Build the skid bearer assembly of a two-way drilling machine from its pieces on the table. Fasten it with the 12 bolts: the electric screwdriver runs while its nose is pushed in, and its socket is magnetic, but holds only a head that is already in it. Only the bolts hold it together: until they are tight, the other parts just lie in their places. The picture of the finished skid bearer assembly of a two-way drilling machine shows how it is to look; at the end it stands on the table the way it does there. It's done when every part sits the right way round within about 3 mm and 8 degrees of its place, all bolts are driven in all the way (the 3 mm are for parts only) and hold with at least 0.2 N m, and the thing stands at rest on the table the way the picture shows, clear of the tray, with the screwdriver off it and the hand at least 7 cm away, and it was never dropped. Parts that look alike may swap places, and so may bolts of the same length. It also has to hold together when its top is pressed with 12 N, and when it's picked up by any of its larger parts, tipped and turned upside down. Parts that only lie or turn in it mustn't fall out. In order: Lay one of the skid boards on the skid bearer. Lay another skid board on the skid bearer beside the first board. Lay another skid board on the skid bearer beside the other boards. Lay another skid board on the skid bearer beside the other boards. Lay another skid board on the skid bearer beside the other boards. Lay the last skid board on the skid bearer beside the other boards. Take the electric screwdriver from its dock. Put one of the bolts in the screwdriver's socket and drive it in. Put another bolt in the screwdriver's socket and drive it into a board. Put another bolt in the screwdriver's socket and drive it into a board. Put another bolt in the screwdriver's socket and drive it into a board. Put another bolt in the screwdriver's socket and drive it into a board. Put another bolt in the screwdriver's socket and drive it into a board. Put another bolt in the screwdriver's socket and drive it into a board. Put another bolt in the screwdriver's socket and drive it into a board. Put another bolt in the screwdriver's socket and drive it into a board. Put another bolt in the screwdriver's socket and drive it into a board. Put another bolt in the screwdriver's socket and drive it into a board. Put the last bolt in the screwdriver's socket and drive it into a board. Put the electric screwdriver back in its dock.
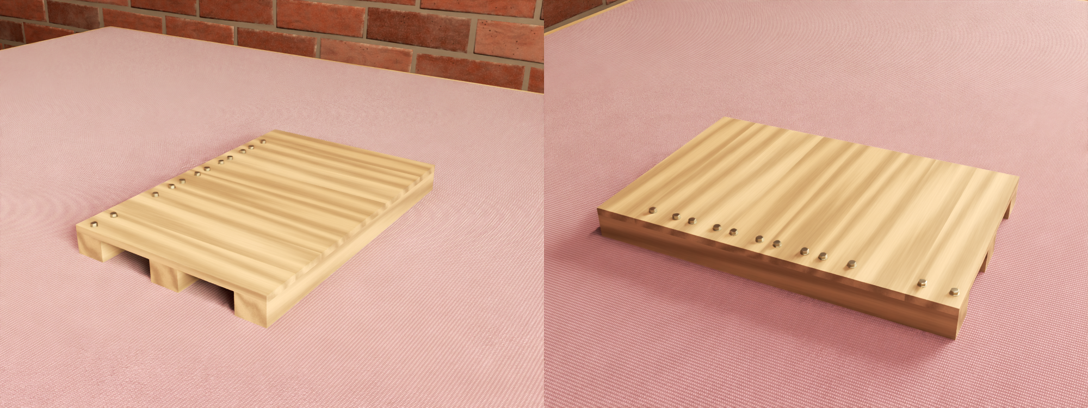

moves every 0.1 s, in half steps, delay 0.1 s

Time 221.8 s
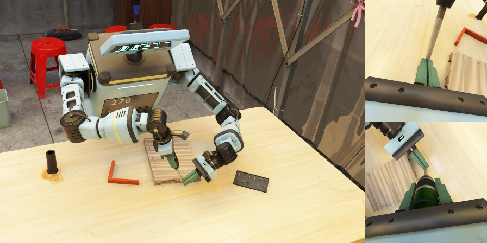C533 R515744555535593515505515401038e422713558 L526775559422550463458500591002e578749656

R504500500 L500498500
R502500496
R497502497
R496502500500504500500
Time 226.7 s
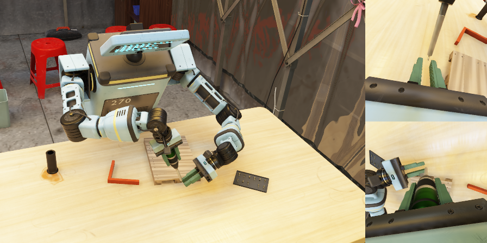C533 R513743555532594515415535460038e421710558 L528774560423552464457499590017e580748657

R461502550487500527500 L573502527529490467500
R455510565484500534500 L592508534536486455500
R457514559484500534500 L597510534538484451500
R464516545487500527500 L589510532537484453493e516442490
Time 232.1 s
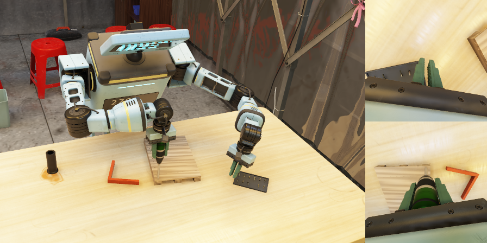C533 R500752573500600500409500458038e425708559 L585777581483598491420491559009e592725663

R500508500 L602508536512472484500
L592504534509476485500e508484512
L579502530509478486500
L561502521505484489500
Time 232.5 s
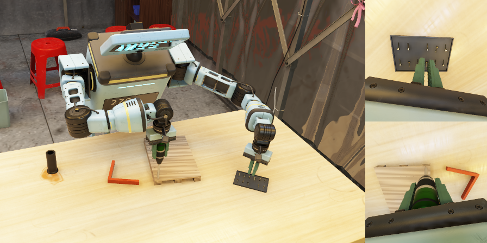C533 R500753573500600500409500458038e425708559 L606779589495600497409496542009e594722666

L540504514503490493500
L523500506503494495500
hold
hold
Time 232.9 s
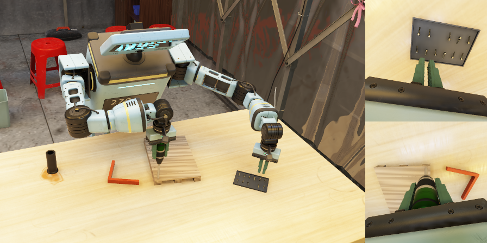C533 R500753573500600500409500458038e425708559 L614779592500600500406500535009e594722666

hold
hold
hold
hold
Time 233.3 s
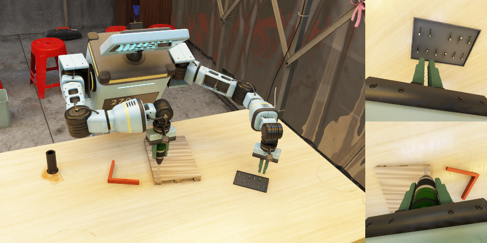C533 R500753573500600500409500458038e425708559 L614779592500600500406500535009e594722666

hold
hold
hold
hold
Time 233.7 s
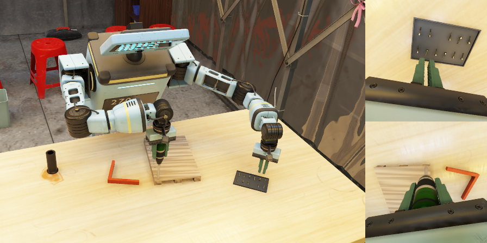C533 R500753573500600500409500458038e425708559 L614779591500600500406500535009e594722666

hold
hold
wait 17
L500504500
R501508503 L500512500
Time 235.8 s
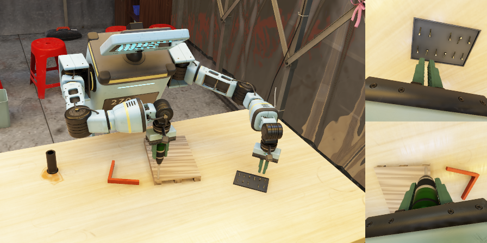C533 R500753573500600500409500458038e425708559 L614779591500600500406500535009e594722666

R501510503 L501522498
L499532497
R500508500 L499538497
R500510500 L502532501
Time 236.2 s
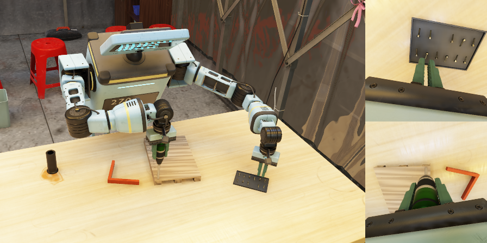C533 R500753573500600499409500458038e425708559 L614785591500600500406500535009e593724665

L502524501
L500514500
L500508500
hold
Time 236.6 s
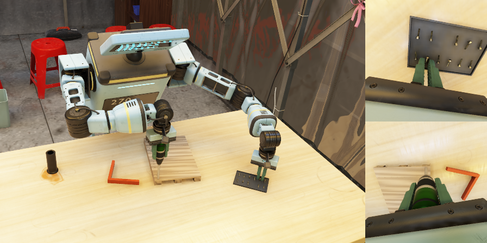C533 R500753573500600499409500458038e425708559 L614789591500600500406500535009e592726665

hold
R500510500 L500504500500500500491
hold
hold
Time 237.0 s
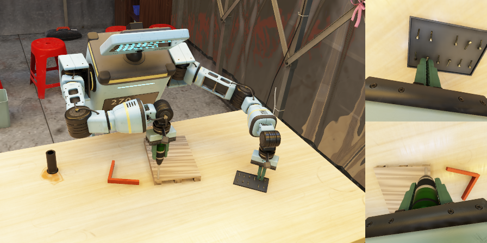C533 R500754573500600500409500458038e425708559 L614789591500600500406500535002e592726665

hold
hold
hold
hold
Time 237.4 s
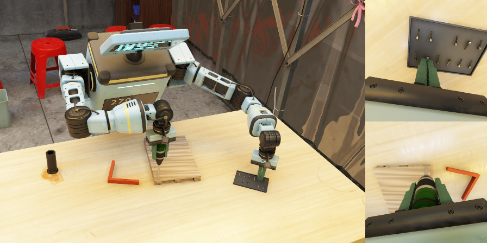C533 R500754573500600500409500458038e425708559 L614789591500600500406500535002e592726665

hold
hold
hold
hold
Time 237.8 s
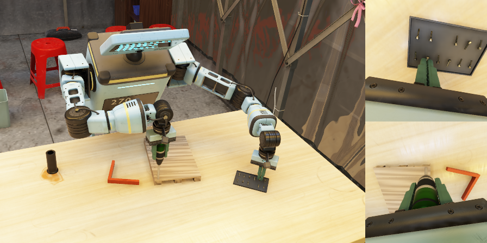C533 R500754573500600500409500458038e425708559 L614789591500600500406500535002e592726665

hold
hold
L502496501
L499488497499500502500
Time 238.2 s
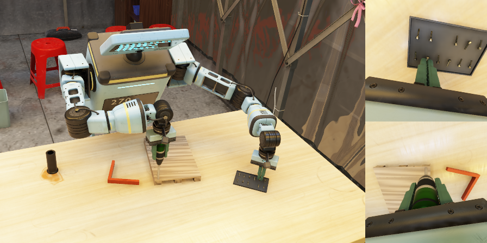C533 R500754573500600500410500457038e425708559 L614789591500600500406500535002e592726665

L486478491497502507500
L472472489493506515500
L462474487490510522500
L457480484486510525500e504496506
